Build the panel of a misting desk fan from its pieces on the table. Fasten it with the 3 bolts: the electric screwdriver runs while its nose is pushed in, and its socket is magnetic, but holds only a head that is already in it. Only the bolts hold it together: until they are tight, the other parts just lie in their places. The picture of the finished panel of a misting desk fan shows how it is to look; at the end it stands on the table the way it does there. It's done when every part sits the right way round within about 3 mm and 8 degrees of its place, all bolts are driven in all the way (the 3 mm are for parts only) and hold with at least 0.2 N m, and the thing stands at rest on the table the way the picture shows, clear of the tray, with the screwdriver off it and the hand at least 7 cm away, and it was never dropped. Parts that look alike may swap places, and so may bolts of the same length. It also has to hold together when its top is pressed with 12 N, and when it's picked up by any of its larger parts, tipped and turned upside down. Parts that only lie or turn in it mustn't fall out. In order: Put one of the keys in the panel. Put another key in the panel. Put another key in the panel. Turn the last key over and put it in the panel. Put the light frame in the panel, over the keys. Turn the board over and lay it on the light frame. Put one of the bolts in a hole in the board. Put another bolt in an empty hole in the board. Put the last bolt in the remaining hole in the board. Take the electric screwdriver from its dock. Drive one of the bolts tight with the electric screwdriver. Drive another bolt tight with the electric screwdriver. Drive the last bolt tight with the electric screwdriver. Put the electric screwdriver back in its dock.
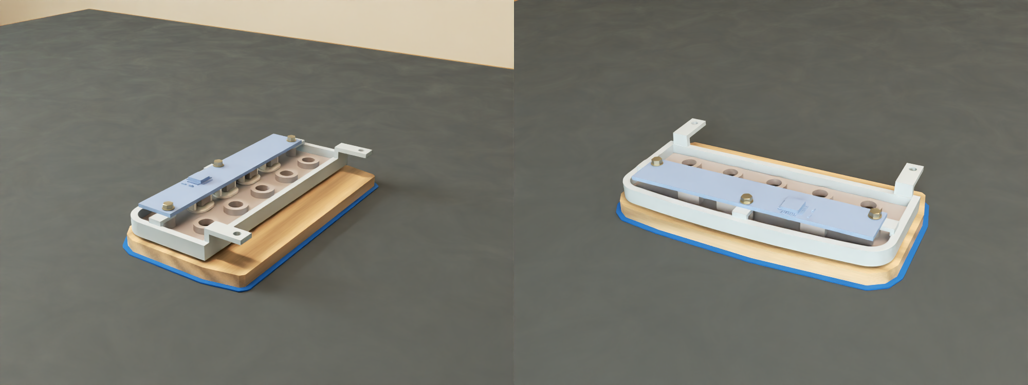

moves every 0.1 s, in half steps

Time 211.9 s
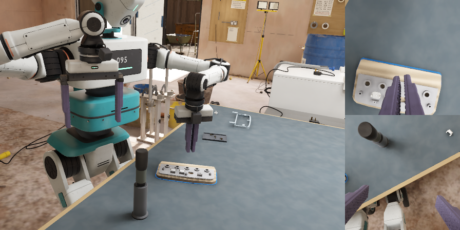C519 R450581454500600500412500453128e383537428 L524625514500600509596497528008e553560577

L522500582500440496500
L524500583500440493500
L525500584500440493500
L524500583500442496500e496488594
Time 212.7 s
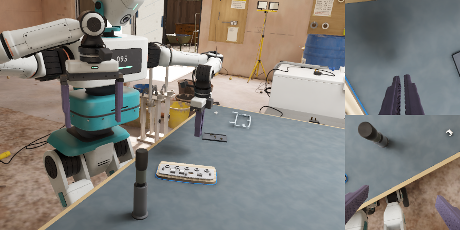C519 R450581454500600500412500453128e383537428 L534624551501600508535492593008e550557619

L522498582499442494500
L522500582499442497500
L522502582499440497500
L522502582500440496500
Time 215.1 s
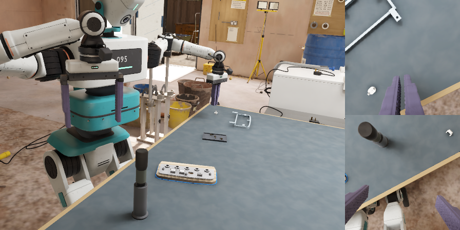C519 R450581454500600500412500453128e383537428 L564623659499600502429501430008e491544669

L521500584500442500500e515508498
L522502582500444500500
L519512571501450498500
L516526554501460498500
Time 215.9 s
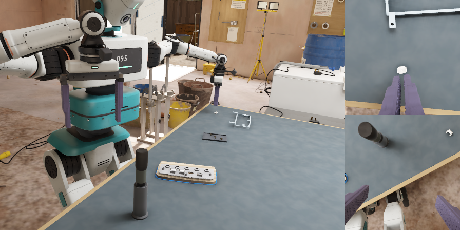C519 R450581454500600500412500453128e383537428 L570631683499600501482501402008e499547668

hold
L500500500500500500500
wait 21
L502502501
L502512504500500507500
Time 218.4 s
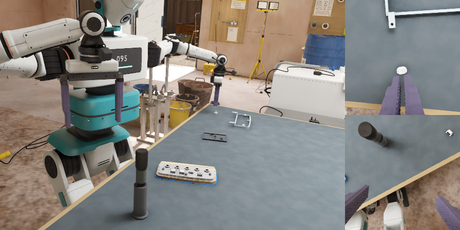C519 R450581454500600500412500453128e383536428 L571631683499600501482501402008e499547668

L505526508503498514500
L505536510503498518500
L504540512502498515500
L505532508502498508500e537518483
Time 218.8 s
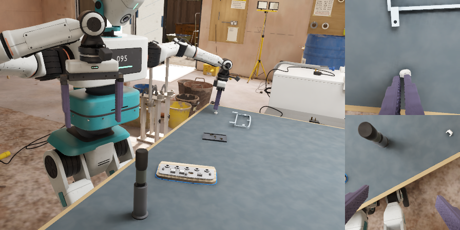C519 R450581454500600500412500453128e383537428 L571638685488599502483500401008e511549663

Re500502500 L502522504502500504500
L499512502e504506498
hold
hold
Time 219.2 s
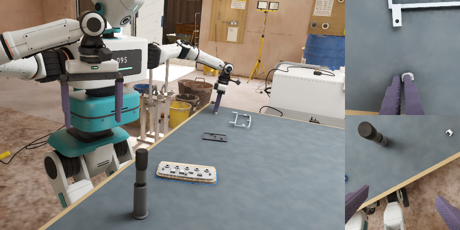C519 R450581454500600500412500453128e383538428 L572642686486599503483501401008e513551662

L500498500500500500492
hold
hold
hold
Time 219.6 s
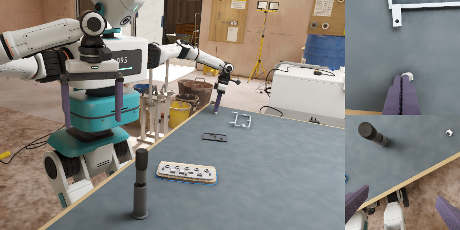C519 R450581454500600500412500453128e383537428 L572641686486599503483500401002e513551662

hold
hold
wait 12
L500492500
L501474498
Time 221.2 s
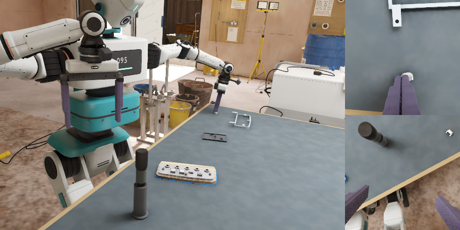C519 R450581454500600500412500453128e383537428 L572641686486599503483500401001e513551662

L499454490500502500500
L495436471500506500500
L489440449500512500500
L485466422498518499500
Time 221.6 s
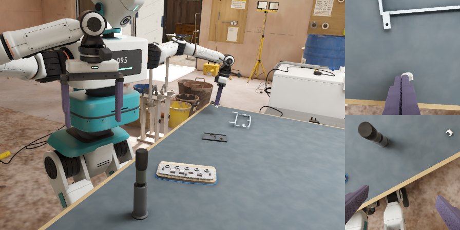C519 R450581454500600499412500453128e383537428 L571629679487599504478501402001e507547665

L481488406498522499500e469496512
L480498400498522499500
L479500397497522501500
L476500395497524501500
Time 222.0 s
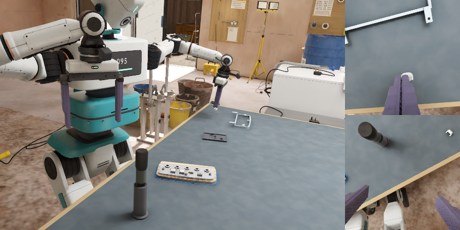C519 R450581454500600499412500453128e383538428 L566627658489599506462501407001e501545667

L476498395497524501500e499502502
L476498398497522501500
L481500398496524500500
L481502398497524501500
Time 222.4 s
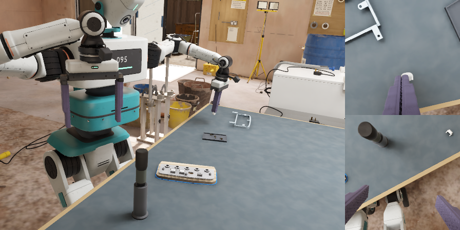C519 R450581454500600499412500453128e383537428 L562627635491599507446501416001e503545666

L481500398498522499500e536512487
Re500504500 L482500400498522499500
L484498401498524499500e550512477
L481498398499524502500
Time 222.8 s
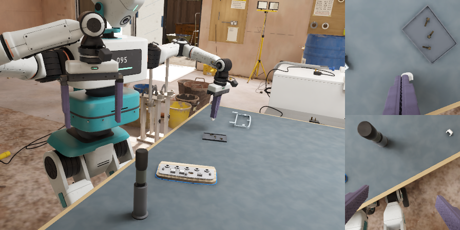C519 R450581454500600500412500453128e383537428 L558626613493599508432501427001e512548663

L481498398499524502500
L481500398500522500500
L481498398500522500500e567522450
L481496398498524499500
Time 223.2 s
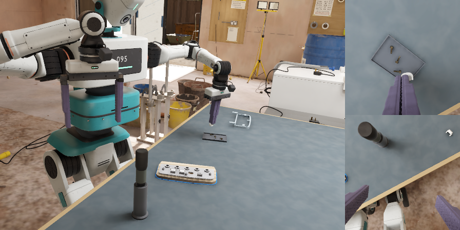C519 R450581454500600499412500453128e383537428 L554626590494599510420501440001e527551653

L480496400500524500500
L480498400499522502500
L480502400499522502500
L482500400500524500500
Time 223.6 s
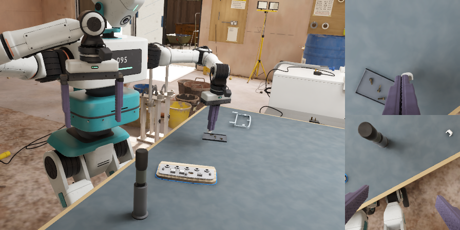C519 R450581454500600499412500453128e383537428 L549626568496599511410501455001e542555636

L482496400500524500500
L479496397500522500500
L479498397500524500500
L479500397500524500500
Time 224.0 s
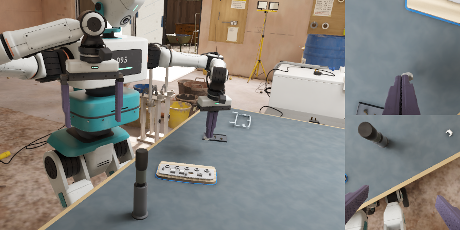C519 R450581454500600499412500453128e383537428 L545625545498599512404501473001e552559612

L481500398500522500500
L480500396500524500500
L479498397500524500500
L480498400500522500500
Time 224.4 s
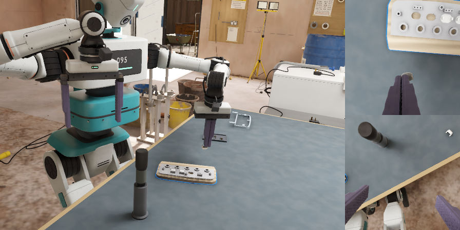C519 R450581454500600499412500453128e383537428 L540625523500599514400501490001e554560587

L481498401500522500500
L480498400500524500500
L482508411500522500500
L488528436498514499500
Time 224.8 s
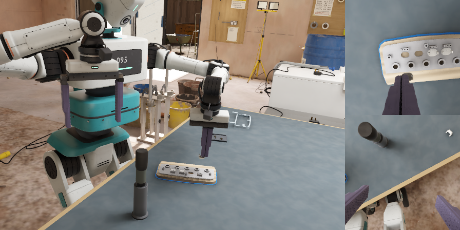C519 R450581454500600499412500453128e383537428 L536625501502599515400500507001e549560565

L495542462498508499500
L499542483
L500530496
L501514498
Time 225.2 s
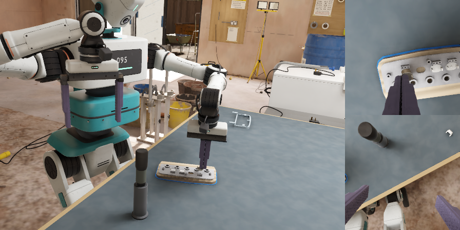C519 R450581454500600499412500453128e383537428 L535633496502599515401501511001e546564560

hold
hold
hold
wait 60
L500502500
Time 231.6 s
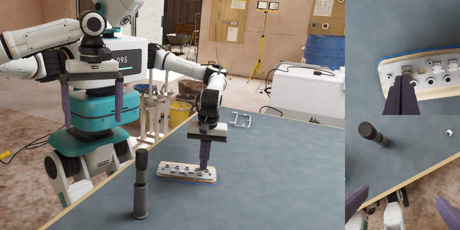C519 R450581454500600500412500453128e383537428 L535634496503599515401501511001e546564560

L500508500
L500516500
L500518500
L500514500
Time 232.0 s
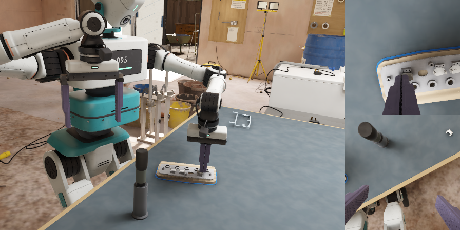C519 R450581454500600500412500453128e383537428 L535637496502599515401501511001e546565560

hold
L500502500
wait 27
L500502500
hold
hold
hold
hold
hold
L500502500
hold
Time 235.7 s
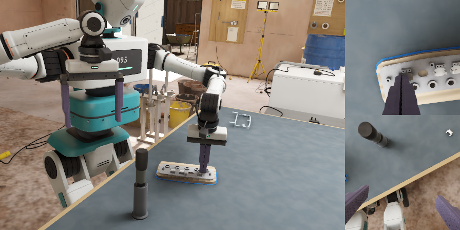C519 R450581454500600500412500453128e383537428 L535637496502599515401501511001e546566560

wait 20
L500500500
L499500502
hold
hold
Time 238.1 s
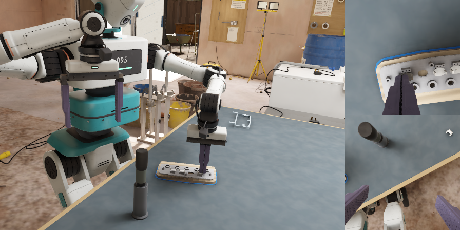C519 R450581454500600500412500453128e383537428 L535637496503599515401501511001e546566561

hold
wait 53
L502502501
hold
L501502503
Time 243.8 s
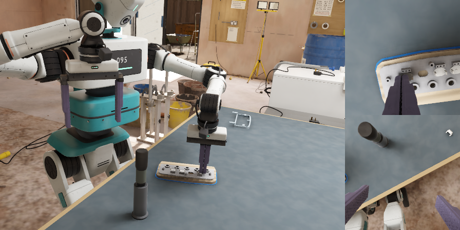C519 R450581454500600500412500453128e383537428 L535637496502599514401501511001e546566561

L501502503500500500514
L500502500500500500508
hold
hold
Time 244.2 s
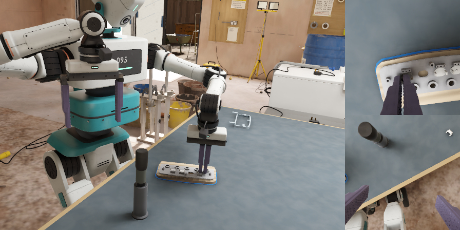C519 R450581454500600500412500453128e383537428 L535638496502599514401501511008e546566561

hold
L500500500
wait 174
R500500500500500500460
R498508492500504500460 L500488500
R493520477497508501460 L500472500500500500505
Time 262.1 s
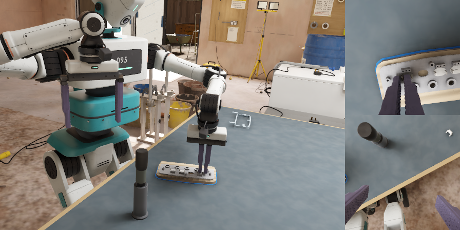C519 R450582454500600499411500454128e383538428 L535637496502599514401501511008e546566561

R489534458493512500500 L497448508493494503500
R487548442488516500460 L495428520484482511500
R486558432487518499460 L494430532476472520497
R487562426486520500460 L494446541469466528500
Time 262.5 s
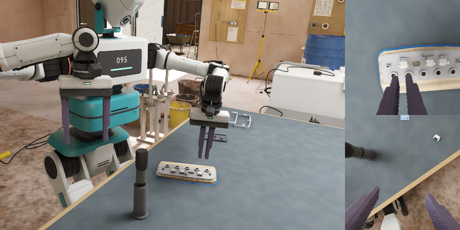C519 R447592442500600493406497465080e376543428 L534623500494600503400494499013e551562573

R488564422485522498460 L490460546467462534500
R483566421485522498476 L491462549470462538500e508508639
R481566420485522498500 L489462548473462540500
R482566418483522497500 L490462546474464542500
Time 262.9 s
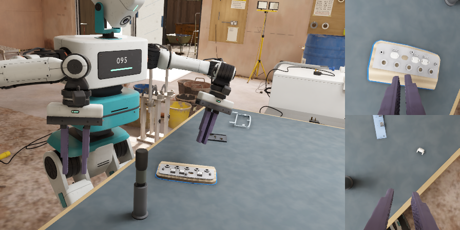C519 R443606424498598483402495481034e369549430 L532614511472592474409465476010e553564603

R481564417484522495500 L492464547474466545500
R478562418484522495500 L495462546478468547500
R480562419484520495500 L495460546478470550500
R484564419484520495500 L495460546480472551500
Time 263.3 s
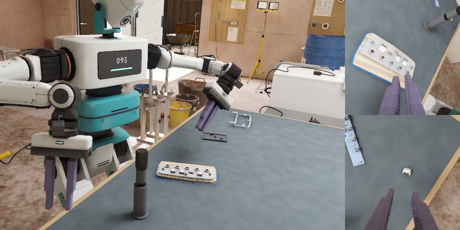C519 R439620406497596472400497498034e365552432 L531606521452571449436432465010e545563629

R488564432487516494500 L494462543482478548500
R492560448492510495500 L494464536485484543500
R496550465495506497500 L495472527491488534500
R500538477e510500495 L496480521494492525500
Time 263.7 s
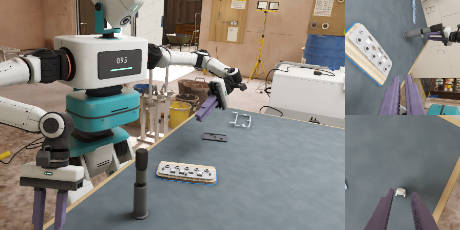C519 R436633394497594466400500507034e365555432 L530598529442548434465412467010e537559642

R502522489 L498488515496496514500
L499496506499498506500
R500502500
hold
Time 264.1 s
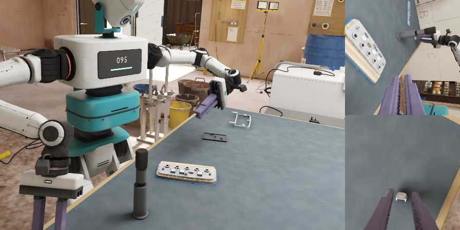C519 R437636393498594466400500507034e366555431 L529597531441543432472410467010e536557644

hold
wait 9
R499506497
R499520494
R500526493
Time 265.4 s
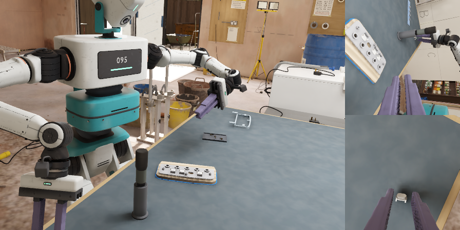C519 R437638392497594466400500507034e367555431 L529597531440543432472410467010e536557644

R501526491
R500518496
R499508497
hold
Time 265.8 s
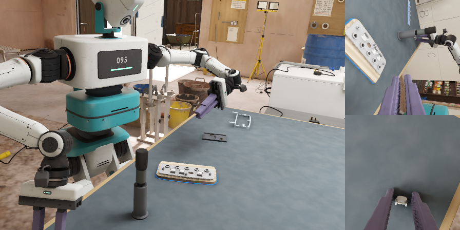C519 R437642391497594466400500507034e368556431 L529597531440543432472410467010e536557644

hold
R500500500500502500466
hold
hold
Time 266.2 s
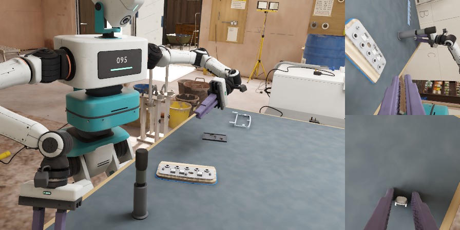C519 R437642391497594466400500508034e368556431 L529597531440543432472410467010e536557644

hold
hold
hold
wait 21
R500496500
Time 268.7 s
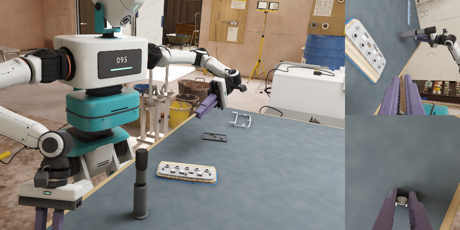C519 R437642391497594466400500508022e368556431 L529597531440543432472410467010e536557644

R500480500
R502460504
R507444523504502498500
R512438550510506492500
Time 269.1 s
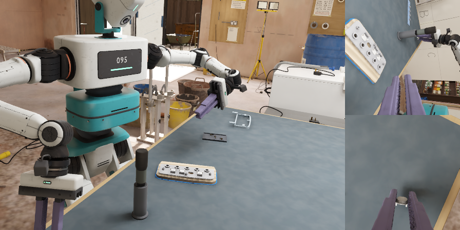C519 R437634393498594467400501509022e366555432 L529597531440543432472410467010e536557644

R518452577516510489500
R524474597520512487500
R529486605523514486500
R530490611523514486500
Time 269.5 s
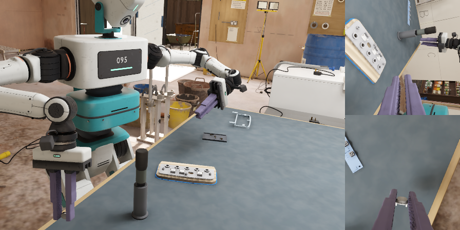C519 R442627412505598479402509518022e363553433 L529597531440543432472410467010e536557644

R533490610525512487500
R535488607526512485500
R541486605526514485500
R545486606526514488500e522494490
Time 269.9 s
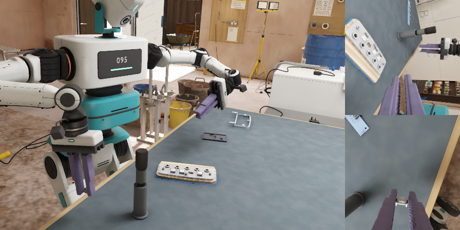C519 R450624436515599496406515530022e365554432 L529597531440543432472410467010e536557644

R553486601526514488500 Le500502500
R556488596526514488500e536498484
R561486592526514488500 Le500508500
R568482587526514488500e551496482
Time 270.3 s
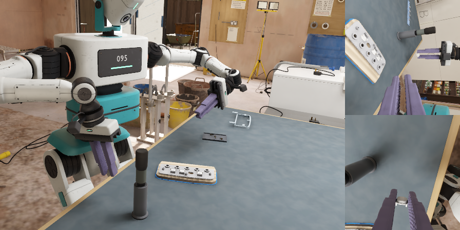C519 R462621458523596512411516543022e374554429 L529596531440543432472410467010e536557644

R574488586528514489500
R581484581528514489500
R584484578527512491500e574508487
R586482574527512491500 L498500499
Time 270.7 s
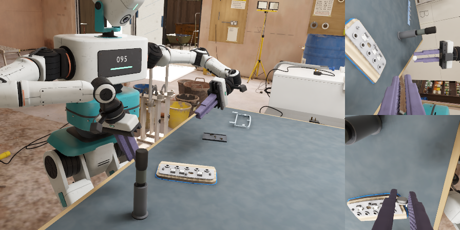C519 R479618476532590529417511555022e389555425 L529597531440543432472410467010e536558644

R587482573527512491500 L491504492
R588484571526512493500 L479512480
R584486569523510493500 L466524467502498501500
R580486568520508494500e572514509 L460528459503496499500
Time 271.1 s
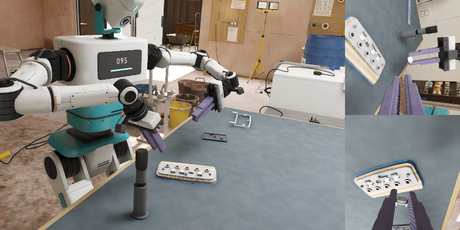C519 R498615492538582543423503563022e407559426 L525600527441543432472410467010e537560642

R568488561515506495500 L460524459
R557494552509504496500 L465522462
R542498538 L471520470
R525498525 L480512478
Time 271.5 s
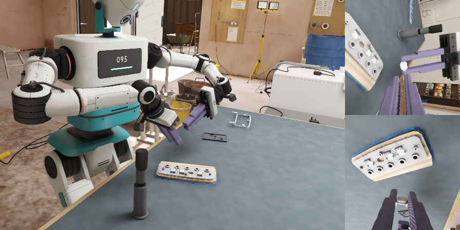C519 R510613504541577548425499566022e421561429 L517605518442544432472410466010e540564637

R511498512 L490504489
hold
R500500500
hold
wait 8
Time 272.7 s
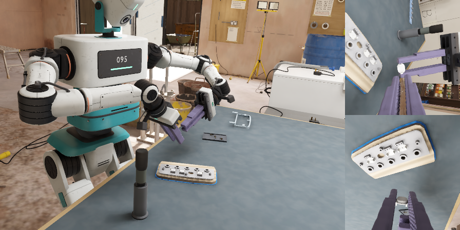C519 R512613506542577548425500566022e423561429 L516605517442544432472410466010e540565636

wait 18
L499502494
L495508485
L493514474
L490516468
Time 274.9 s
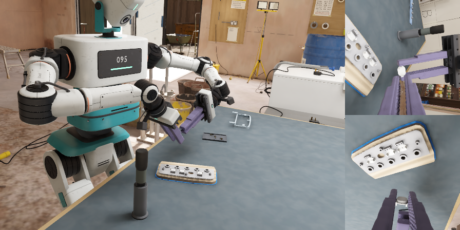C519 R512613506542577548425500566022e423561429 L515607514442544432472410466010e542567634

L487516468
L487512475499498497500
L491508485
hold
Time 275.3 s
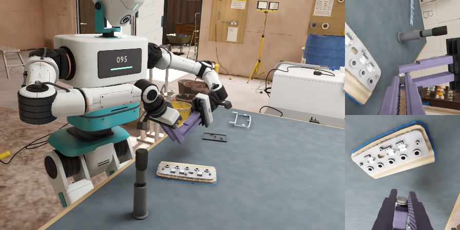C519 R512613506542577548425500566022e423561429 L512610508443544431472410466010e543571629

L498502499
L500500500500500500490
hold
hold
L500500500
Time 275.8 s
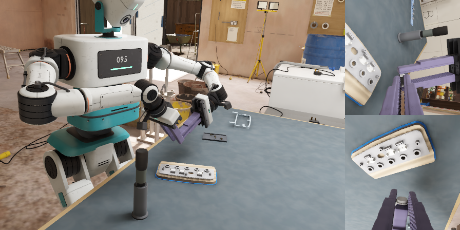C519 R512613506542577548425500566022e423561429 L512610508443545431472411465005e543571629

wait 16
R500500500500500500515
R500500500500500500510
hold
hold
hold
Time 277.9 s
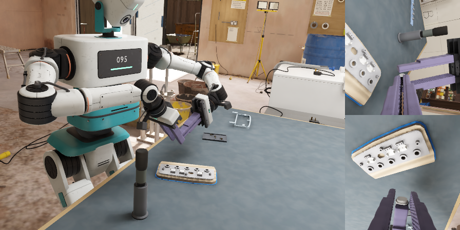C519 R512613506542577548425500566032e423561429 L512610508443544431472410466004e543571629

hold
hold
R494486491
R484470481
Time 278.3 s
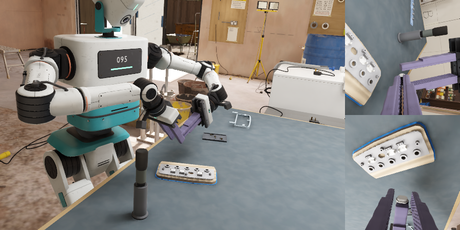C519 R511611504542577548425500566032e422560429 L512610508443544431472410466004e543571629

R468460461
R453460443 L502500501
R442472426 L507498507499502494500
R439486417 L513494513496506488500
